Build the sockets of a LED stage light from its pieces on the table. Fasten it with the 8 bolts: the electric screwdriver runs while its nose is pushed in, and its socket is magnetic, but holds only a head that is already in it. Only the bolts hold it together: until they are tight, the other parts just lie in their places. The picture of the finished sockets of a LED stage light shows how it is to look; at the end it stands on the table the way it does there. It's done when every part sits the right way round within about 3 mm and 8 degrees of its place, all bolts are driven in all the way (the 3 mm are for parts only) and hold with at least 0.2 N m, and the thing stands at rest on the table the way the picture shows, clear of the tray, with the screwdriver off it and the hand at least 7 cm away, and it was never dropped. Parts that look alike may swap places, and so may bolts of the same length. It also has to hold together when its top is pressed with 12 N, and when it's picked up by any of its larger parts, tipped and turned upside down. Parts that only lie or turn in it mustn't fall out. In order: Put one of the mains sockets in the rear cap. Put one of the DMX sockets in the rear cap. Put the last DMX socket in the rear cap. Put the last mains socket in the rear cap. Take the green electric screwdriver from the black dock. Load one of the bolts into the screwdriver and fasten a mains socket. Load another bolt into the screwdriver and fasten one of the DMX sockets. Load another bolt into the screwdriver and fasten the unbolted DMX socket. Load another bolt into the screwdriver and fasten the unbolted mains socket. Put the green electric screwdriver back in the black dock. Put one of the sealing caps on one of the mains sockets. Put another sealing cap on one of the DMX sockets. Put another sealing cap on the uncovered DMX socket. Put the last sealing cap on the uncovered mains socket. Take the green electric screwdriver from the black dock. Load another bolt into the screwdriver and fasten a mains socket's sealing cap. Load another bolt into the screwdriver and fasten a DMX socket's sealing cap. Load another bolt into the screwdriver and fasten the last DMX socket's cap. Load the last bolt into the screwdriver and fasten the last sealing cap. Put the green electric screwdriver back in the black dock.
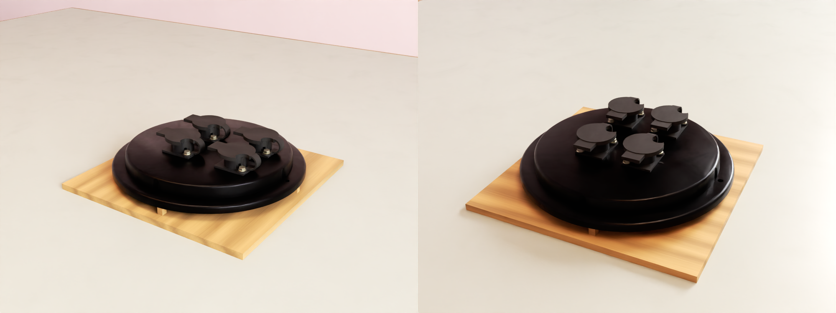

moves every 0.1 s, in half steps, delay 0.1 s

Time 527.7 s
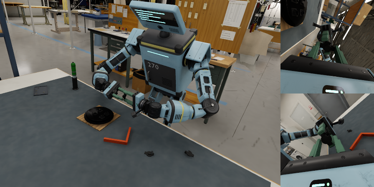C528 R488627479579501439446548431033e438629589 L486627480421501562492401490047e606625458

L501500501
hold
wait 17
L501500501500500500514
hold
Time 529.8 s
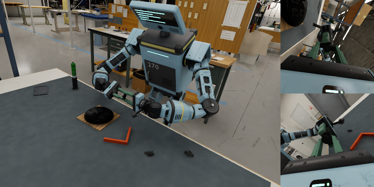C528 R488628479579501439446548431032e438629589 L486627480421501562492401490057e606625458

L500500500
hold
L503500497
L511500491
L522498485497500500500
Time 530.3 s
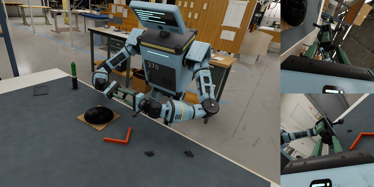C528 R488628479579502439446548431032e438629589 L487627480421501562492401490061e607625458

L536496479493500496500
L547494472485502492500
R499500501501500501500 L558490463475502486500
R494504503503500506500 L562488459465502479500
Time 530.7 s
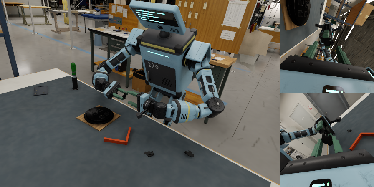C528 R488628479579502439446548431032e437629590 L496626474422509562487401499061e616617455

R486510503506500514500e476470502 L565484462454506474500
R475518507514500523500 L568482464448510468500
R464526513520498534500 L572478460445512466500
R453534519526496546500 L573478458445514466500
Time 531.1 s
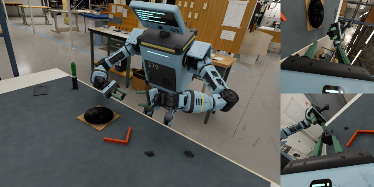C528 R484631480578517440440546435032e431620590 L511622466431547555468412535061e625598449

R443540521529494554500 L573474458446516464500
R436544523534494558500 L573472458447520460500
R430544526535494559500 L576470456449522458500e494438489
R428540526535492559500e482430473 L577468454451524458500
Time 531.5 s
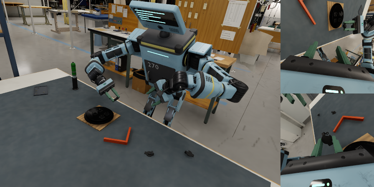C528 R471639485564559452426532441032e423604587 L527616456455582535455445570061e627584447

R426538527537490558500 L575468457456524457500
R432536524535490554500 L566470463461522459500
R439542523532492545500 L555478469469520463500
R450540519526492537500 L543482474476516470500
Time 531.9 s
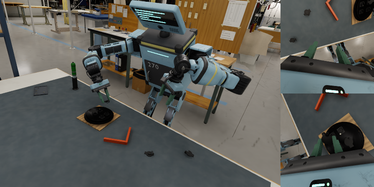C528 R455648491535590475420515442032e422594580 L543610447487599510457485589061e624575446

R464542516520494529500 L529486483484512480500
R478542509514496518500e506498478 L517492494491508489500
R489538503506498508500 L507498498497504494500
R497528500
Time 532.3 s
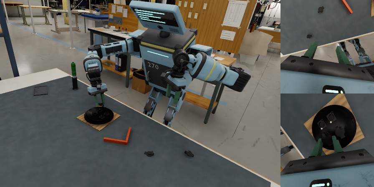C528 R447657494518598489420508440032e424593575 L549607443500600500463500593061e623573445

R500520500
R500512500
hold
hold
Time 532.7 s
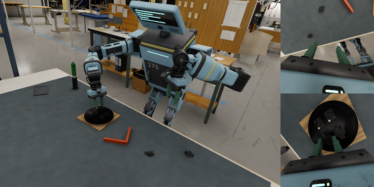C528 R447661494518598489420508440032e424595575 L549607443500600500463500593061e623573445

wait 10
R499502501
R496506502
R493508505499502499500
R496508504
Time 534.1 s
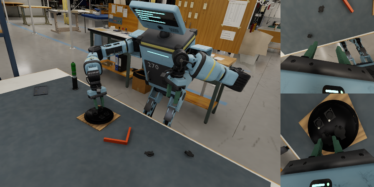C528 R447662494518598489420508440032e424595576 L549607443500600500463500593061e623573445

R499508501
hold
R497502500
R496500502
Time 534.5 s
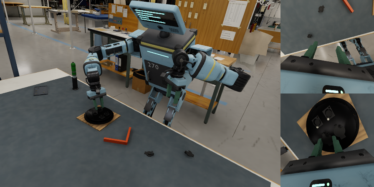C528 R446663495518598488420508441032e424596576 L549607443500600500463500593061e623573445

hold
R497500503
R497502503
R497502503503500503500
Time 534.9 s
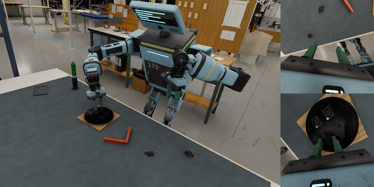C528 R446663495519597488420508441032e424596577 L549607443500600500463500593061e623573445

R497504503505500507500
R497504503508500510500
R497506503509500514500
R496506502511500515500
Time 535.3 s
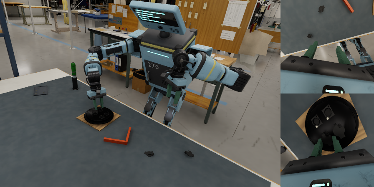C528 R446663495514599491420506441032e425595574 L549607443500600500463500593061e623573445

R497506500511500515500
R497508500509500514500
R500508500506500511500
R500510500505500507500
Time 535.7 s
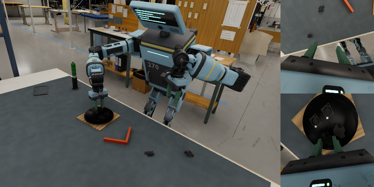C528 R446663495503600498419501441032e426594569 L549607443500600500463500593061e623573445

R501514499
R500514500
hold
hold
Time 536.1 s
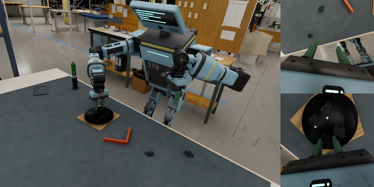C528 R446664495501600499419500441032e426594569 L549607444500600500463500593061e623573445

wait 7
L499500499
hold
hold
R501514499
R501520499
R501524499
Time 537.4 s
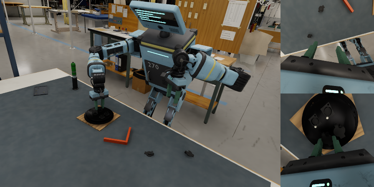C528 R446664495501600499419500441032e427594568 L549607444500600500463500593061e623573445

R501516499
hold
hold
hold
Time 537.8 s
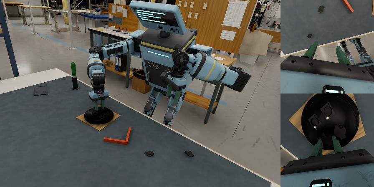C528 R446665495501600499419501441032e427594568 L549607444500600500463500593061e623573445

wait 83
R500516500
hold
hold
R500516500501500501514
R500516500501500501504
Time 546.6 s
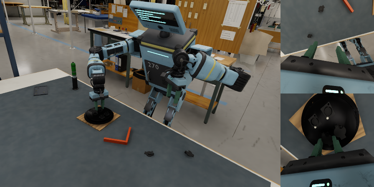C528 R446665495502600499419501441033e427595568 L549607444500600500463500593061e623573445

R500508497 L497502497500504500503
R498498496 L496506496500510500500
R501486499e497486500 L492516490500518500495
R501472499 L489526485500530500500
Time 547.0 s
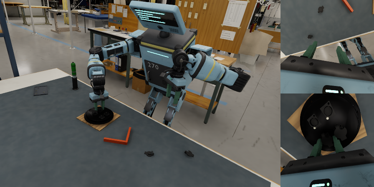C528 R446666495501600500419501441036e427594568 L548608443500600500468500595064e622574445

R500458503500502500500 L486534479500542500500
R499444510500506500500 L482540475500554500500
R497434519500510500500 L479546473500562500500
R491428527500516500500 L476550473500566500500e481514497
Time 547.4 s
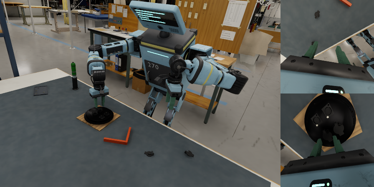C528 R446656496501600499417500444036e424588571 L545616438501600500503500600060e619578444

R489428539501522499500 L475552471500566500500
R484430550501528499500 L475552469499566501500
R477434558501534499500e479464559 L475554469499568501500
R477432560500536500500 L475552469500568500500
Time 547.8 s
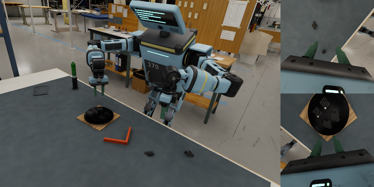C528 R443640506501600499408501460036e420581582 L539627431500600501552499586060e614582444

R477432560503536500500 L476552467500566500500
R479432559501534499500 L477550468499566501500e474512498
R481432559501534499500 L479552470499568501500
R483432560503534500500 L479548470499568501500
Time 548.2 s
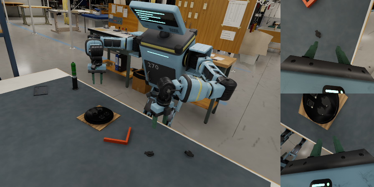C528 R438624519501600499401501486036e418574596 L534639424500600501587499549060e607586443

R487438556503532500500 L479550473500566500500
R489450547500526500500 L477548471500564500500
R489462536500520500500 L477544471499560501500
R493476523501514499500 L482538478499550501500
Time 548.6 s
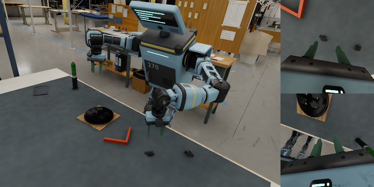C528 R435612530501600499400501509036e418571606 L529649418501600501600499501060e600590444

R496486510501508499500 L487528485499538501500e479504502
R499496504 L491518489499526501500
L494510495500516500500
hold
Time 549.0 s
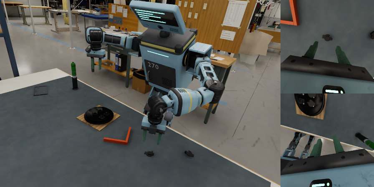C528 R434609533501600500401501514036e418570607 L526655414500600501597500475060e596591444

hold
hold
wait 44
L500502500
L500510500
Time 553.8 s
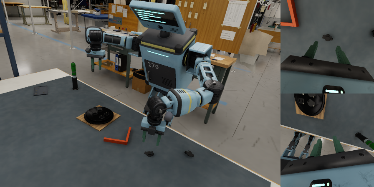C528 R434609533501600500401501514036e418570607 L526655414500600501597500474060e596591444

L500522500
L500534503
L500542503
L501546501
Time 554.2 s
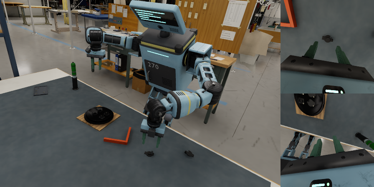C528 R434609533501600500401501514036e418570607 L526661415500600501597500474060e596595445

L503546500
L501538499
L500528500
L500518500
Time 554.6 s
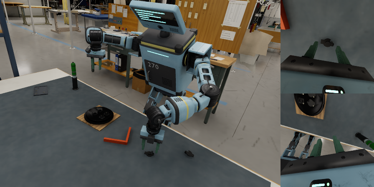C528 R434609533501600500401501514036e418570607 L526670415500600501597500474060e595599446

L501510501
L500504500
hold
hold
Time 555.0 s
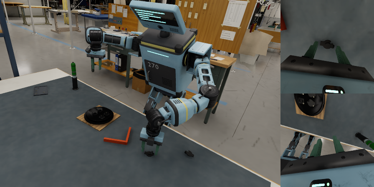C528 R434609533501600500401501514036e418570607 L526672415500600501597500474060e594599446

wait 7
L500502500
L500508500
L499512501
L499512501
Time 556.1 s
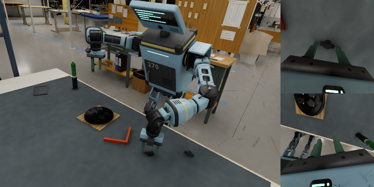C528 R434609533501600500401501514036e418570607 L526674415500600501597500474060e594600446

L500512500
L501512499
L500512500
L500510500
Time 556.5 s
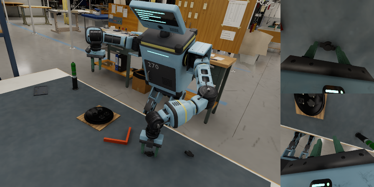C528 R434609533501600500401501514036e418570607 L526676415500600501597500474060e593601447

L500500500
hold
hold
hold
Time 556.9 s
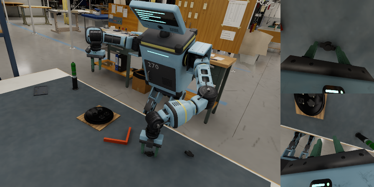C528 R434609533501600500401501514036e418570607 L526676415500600501597500474060e593601447

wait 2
L500500500500500500460
L500500500500500500460
L500500500500500500460
L500500500500500500490
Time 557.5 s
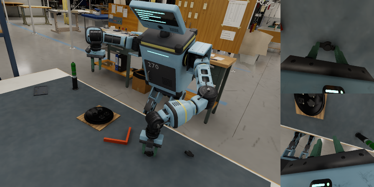C528 R434609533501600500401501514036e418570607 L526676415500600501597500474048e593601447

L500500500500500500490
L500500500500500500490
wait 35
R500500500500500500507
L500494500
L501486499
R501500499 L501470499
R503502497497500497500 L501456501500498500500
